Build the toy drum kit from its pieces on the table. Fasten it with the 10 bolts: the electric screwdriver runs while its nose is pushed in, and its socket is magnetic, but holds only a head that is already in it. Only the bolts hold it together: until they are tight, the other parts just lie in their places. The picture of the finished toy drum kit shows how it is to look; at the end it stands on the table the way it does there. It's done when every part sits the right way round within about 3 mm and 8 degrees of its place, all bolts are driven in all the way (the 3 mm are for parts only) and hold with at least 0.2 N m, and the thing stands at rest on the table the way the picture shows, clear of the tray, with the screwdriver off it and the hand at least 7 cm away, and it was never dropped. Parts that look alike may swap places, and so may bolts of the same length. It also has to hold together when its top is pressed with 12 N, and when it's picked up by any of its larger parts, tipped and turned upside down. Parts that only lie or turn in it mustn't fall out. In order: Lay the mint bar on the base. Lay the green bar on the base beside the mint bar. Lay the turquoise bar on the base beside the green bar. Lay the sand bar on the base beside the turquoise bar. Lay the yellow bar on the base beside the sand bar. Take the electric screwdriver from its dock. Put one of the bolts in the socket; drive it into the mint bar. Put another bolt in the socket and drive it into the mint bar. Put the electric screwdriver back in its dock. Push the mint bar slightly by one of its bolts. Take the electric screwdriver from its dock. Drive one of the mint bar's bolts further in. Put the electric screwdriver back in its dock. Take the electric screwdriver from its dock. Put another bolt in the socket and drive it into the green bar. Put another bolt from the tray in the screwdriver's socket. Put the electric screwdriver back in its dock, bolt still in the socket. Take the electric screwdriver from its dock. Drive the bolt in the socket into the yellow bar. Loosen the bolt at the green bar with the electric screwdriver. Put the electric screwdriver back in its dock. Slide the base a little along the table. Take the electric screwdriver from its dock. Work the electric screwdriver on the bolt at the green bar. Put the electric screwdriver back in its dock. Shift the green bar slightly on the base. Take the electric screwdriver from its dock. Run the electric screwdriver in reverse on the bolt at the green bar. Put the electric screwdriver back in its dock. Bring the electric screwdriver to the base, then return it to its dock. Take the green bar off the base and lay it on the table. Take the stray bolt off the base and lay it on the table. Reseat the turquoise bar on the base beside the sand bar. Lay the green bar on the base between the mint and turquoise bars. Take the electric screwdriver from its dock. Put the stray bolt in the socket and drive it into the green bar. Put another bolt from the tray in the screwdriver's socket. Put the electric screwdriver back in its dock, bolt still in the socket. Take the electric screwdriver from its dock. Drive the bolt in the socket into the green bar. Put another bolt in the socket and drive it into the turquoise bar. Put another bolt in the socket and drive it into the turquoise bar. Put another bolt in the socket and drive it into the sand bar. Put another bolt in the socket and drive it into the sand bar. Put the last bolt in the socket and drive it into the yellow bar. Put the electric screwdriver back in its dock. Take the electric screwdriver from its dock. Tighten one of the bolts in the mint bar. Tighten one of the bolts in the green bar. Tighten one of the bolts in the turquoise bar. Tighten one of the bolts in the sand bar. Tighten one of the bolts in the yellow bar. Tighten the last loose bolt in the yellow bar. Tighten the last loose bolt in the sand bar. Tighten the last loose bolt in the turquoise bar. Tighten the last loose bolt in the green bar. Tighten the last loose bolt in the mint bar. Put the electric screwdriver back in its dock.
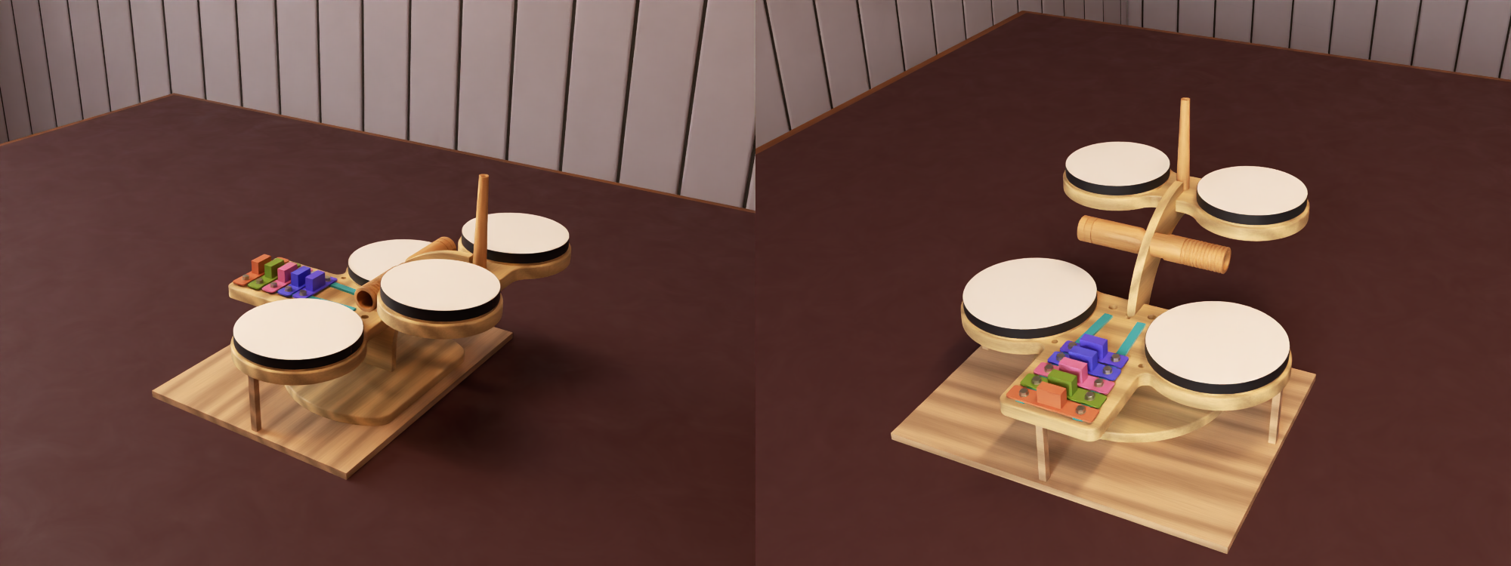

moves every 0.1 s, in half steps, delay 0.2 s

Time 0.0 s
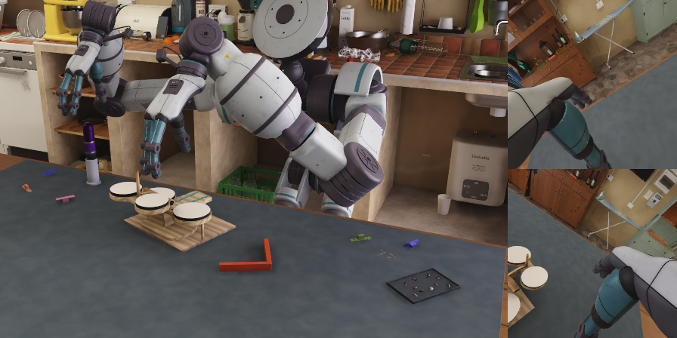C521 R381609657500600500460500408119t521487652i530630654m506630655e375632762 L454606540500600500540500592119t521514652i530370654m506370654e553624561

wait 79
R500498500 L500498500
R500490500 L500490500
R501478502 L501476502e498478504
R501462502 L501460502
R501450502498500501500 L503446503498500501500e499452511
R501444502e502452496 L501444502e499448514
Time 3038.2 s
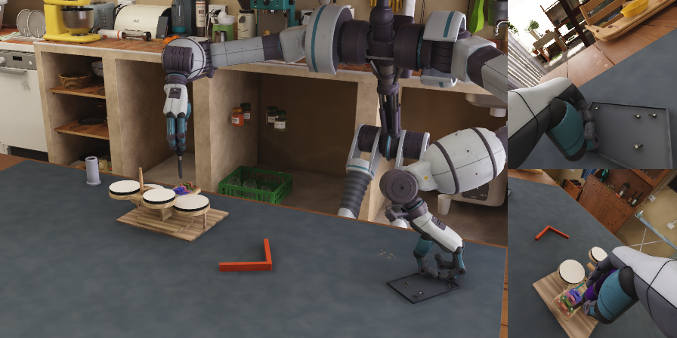C521 R444642670500600501489501401025t521536653i533581654m509582654e449605807 L612695565501600496407503538000t524451633i527432635m509446593e688599602

Lt500499499i500501499m500500497
Li500501500m500500496
L500502500i500501500m500500496
hold
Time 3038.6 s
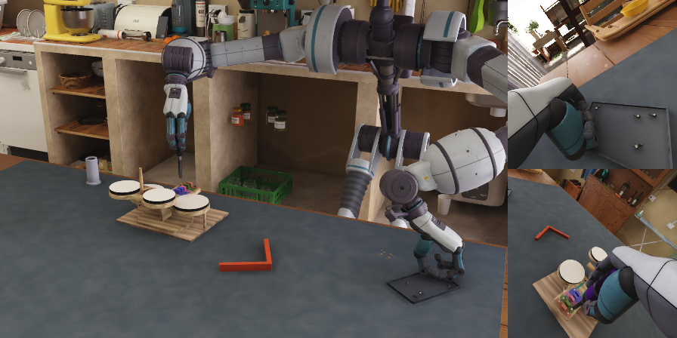C521 R444642670500600501489501401025t521536653i533581654m509582654e449605807 L612695566501600496407503538000t524450632i528434635m509445590e687599602

Lm500500498
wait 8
Lm500500499
L500500500i500502500
L500498500m500500498
L501492497
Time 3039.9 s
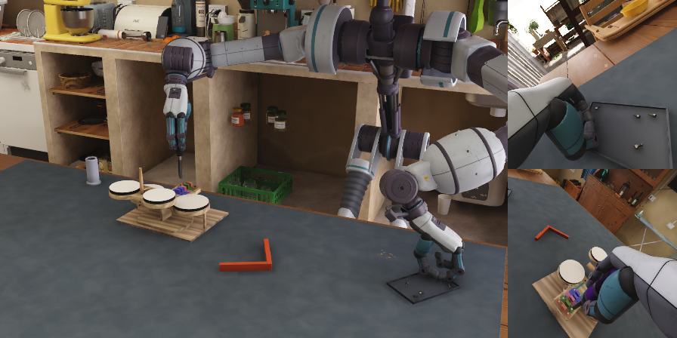C521 R444642669500600501489501401025t521536653i533581654m509582654e449605807 L612695566501600496407503538000t524450633i528434635m509445587e688599602

L501488497t501498499i500501499
L500488500t501497499m500500499
L500492500
L500496500
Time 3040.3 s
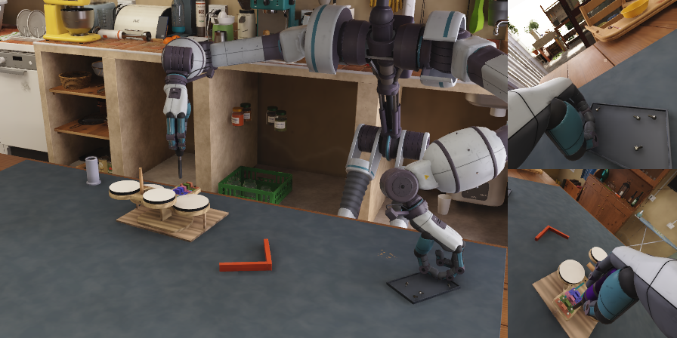C521 R444642669500600501489501401025t521536653i533581654m509582654e449605807 L612694565501600496407503538000t524451633i528435635m509445585e688598602

L500498500
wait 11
L498498501500502500500
L496496500502506499500
L494494501503508498500i500502499
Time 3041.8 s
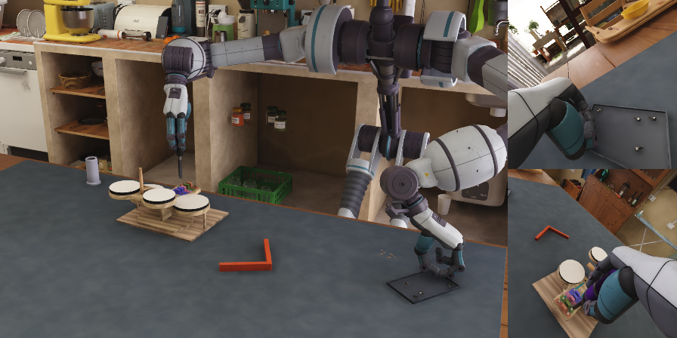C521 R444642669500600501489501401025t521536653i533581654m509582654e449605807 L612693565501600496408503538000t524450633i528434635m509445585e688598602

L489494502505510497500
L487494501504512495500
L482490502506516494500
L478486502506518494500e480484494
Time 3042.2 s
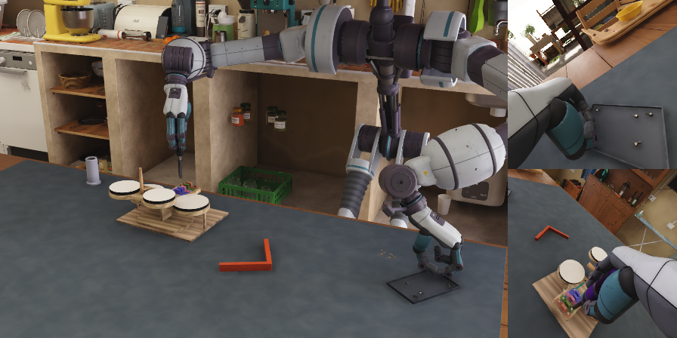C521 R444642669500600501489501401025t521536653i533581654m509582654e449605807 L610692566503600498410503544000t524450633i528434635m509445585e686597601

L474484504507522493500
L470482505509524492500
Rt503528490 L469484507509526492500
L467482504508526490500
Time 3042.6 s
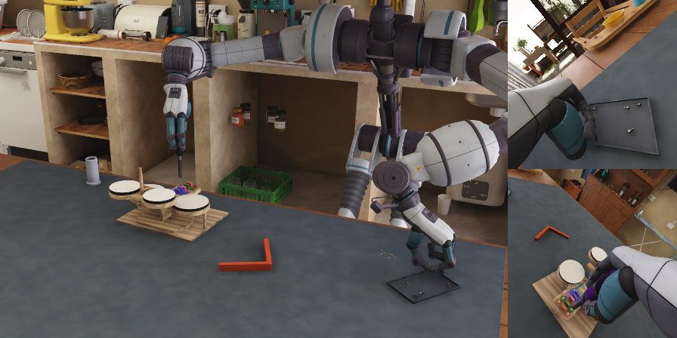C521 R444642669500600501489501401025t521536653i533581654m509582654e449605807 L606689566508600503418505556000t524450633i528434635m509445585e682594600

L465482505509530488500
Rt502528490 L461478505509532488500e463476490
L459478506509534488500
L460478508509534488500
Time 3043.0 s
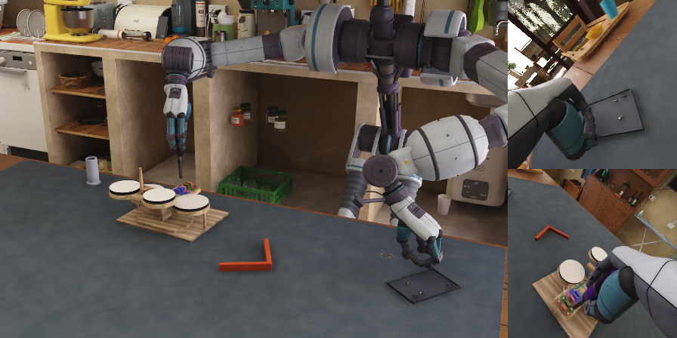C521 R444642669500600501489501401025t522536653i533581654m509582654e449605807 L599685568517598507431507572000t524450633i528434635m509445585e675591598

L461480510508534486500
L460480511507534484500e458476493
L460480511507534484500
L461478510505534485500
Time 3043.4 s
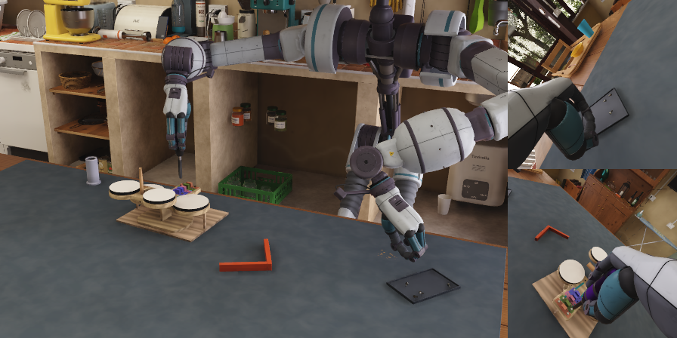C521 R444642669500600501489501401025t522536653i533581654m509582654e449605807 L590680570530595507455508589000t524450633i528434635m509445585e667586596

Rt501528490 L460476511502534485500t500498499
L460478511501534483500e456472497
L459480514501534483500
L459478514499534484500
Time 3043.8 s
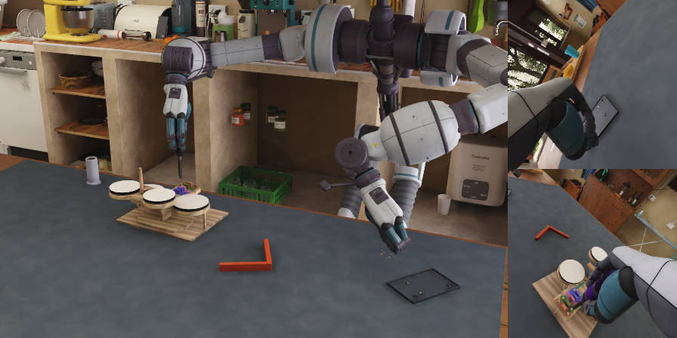C521 R444642669500600501489501401025t522536653i533581654m509582654e449605807 L583676571541591501476509597000t524450633i528434635m509445585e658581595

L457482515499534484500
L459482514498534485500e459472502
L461484513498534485500
L462482514495534484500
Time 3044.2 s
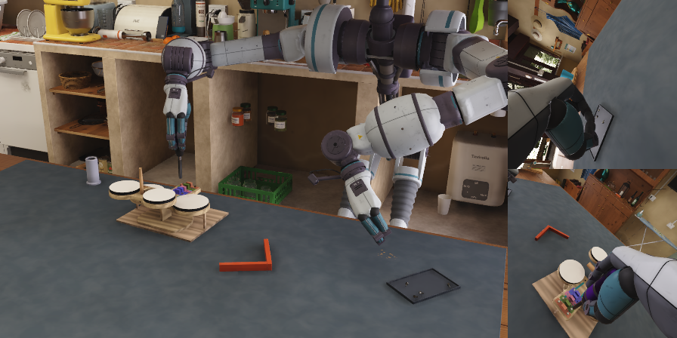C521 R444642669500600501489501401025t522536653i533581654m509582654e449605807 L575671573551585489502511599000t524450633i528434635m509445585e650576595

L465484515495534484500
L465484512494532487500
R503496498 L467486511494532487500e468474506
R506494494 L465490512492532486500
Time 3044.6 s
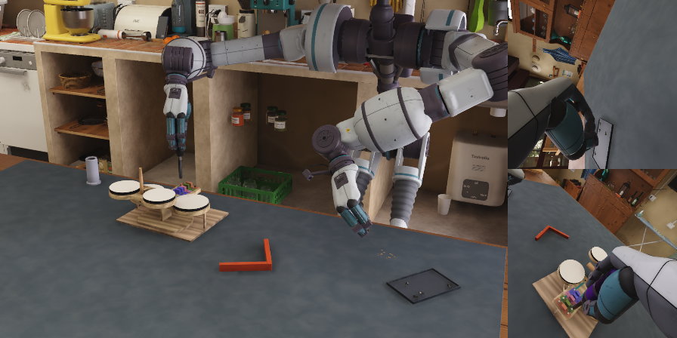C521 R444642669500600501489501401025t522536653i533581654m509582654e450605807 L567668576556579473528512595000t524450633i528434635m509445585e643571596

R512490485 L462492514490534487500
R520488476e490502476 L462494514490534487500
R530482465e494544459 L468492513491530489500e471478506
R538482460e499584442 L475496509492526491500
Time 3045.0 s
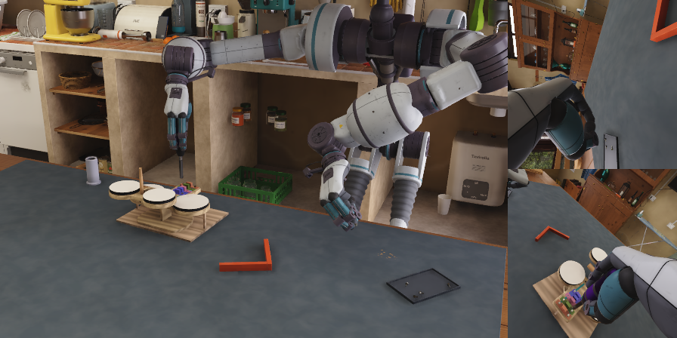C521 R446641667500600501489501401025t522536653i533581654m509582654e448603804 L558665578554570453554514583000t524450633i528434635m509445585e636567597

R540478459e502590431 L479496504491522494500
R545480455 L478500507491524494500
R553472446498498501500 L475498509490528492500
R562468438 L470496512488532491500e494504501
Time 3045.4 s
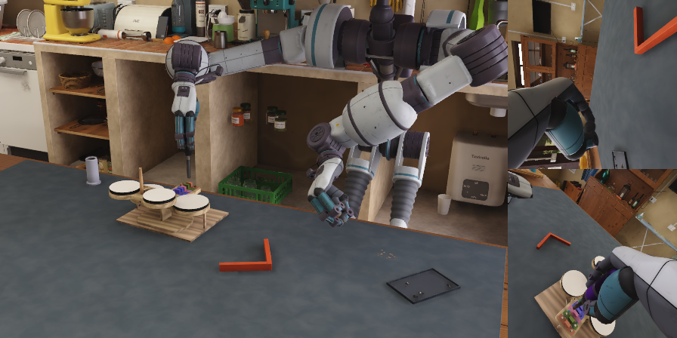C521 R453638659500600501489501401025t522536653i533581654m509582654e448619791 L553664578550564441567515573000t524450633i528434635m509445585e631564598

R564470437e499544397 L466500514486534492500e505522497
R560470434 L465502512485534495500e513530494
R559480435e505538394 L470510512485536495500e518538491
R553466434 L468496506483536496500e524526492
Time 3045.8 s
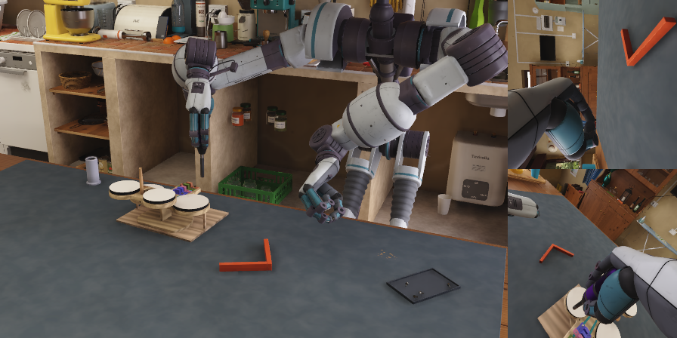C521 R466633647500600501490501401025t522536653i533581654m509582654e448628771 L546664580538555426582516554000t524450633i528434635m509445585e631567598

R563484438e503514402 L474510511485536495500e527540490
R563466435 L468494508482536497500e531530493
R563468435 L470498512483536499500e532534494
R565474434 L472506512484534501500e538542493
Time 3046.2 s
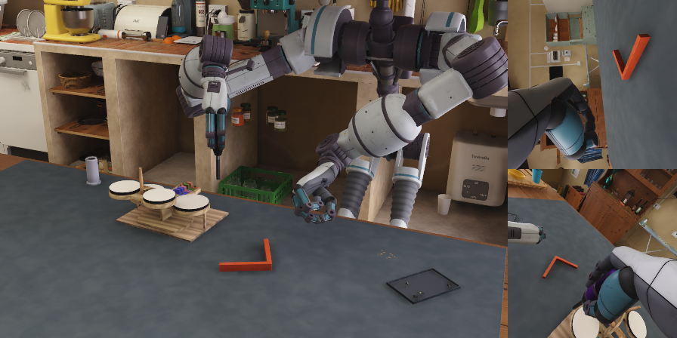C521 R477627633500600501490501401025t522536653i533581654m509582654e449630749 L538663582519544413594518530000t524450633i528434635m509445585e636573597

R562466433 L471500506482536502500e542536495
R563470435t501528490 L474506507482536502500e545540496
R560472434 L472504508483534503500e546542498
R559476433 L475506509486532504500e546544498
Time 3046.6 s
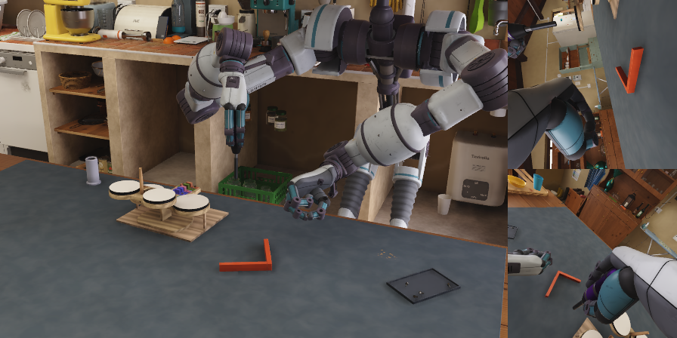C521 R491621619500600501490501401025t522536653i533581654m509582654e454630728 L531663584497533406598519504000t524450633i528434635m509445585e643581596

R565478431 L478504507488530503500e547542499
R572486427 L480506503488526503500e547544499
R570490423 L481502500488524503500e544544503
R563506430 L485506502490522504500e540544503
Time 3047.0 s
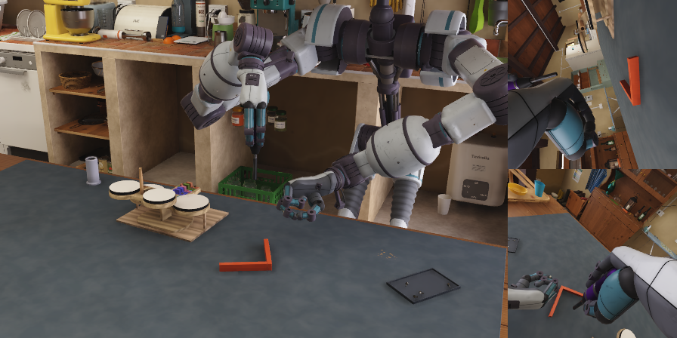C521 R504617605500600501490501401025t522536653i533581654m509582654e461628709 L525664586476523406596520481000t524450633i528434635m509445585e651590596

R549518446 L485502502492518505500e533532503
R535532462 L487502501493516504500e524524504
R522532475 L488498500494514501500
R514532484 L494502501496510500500
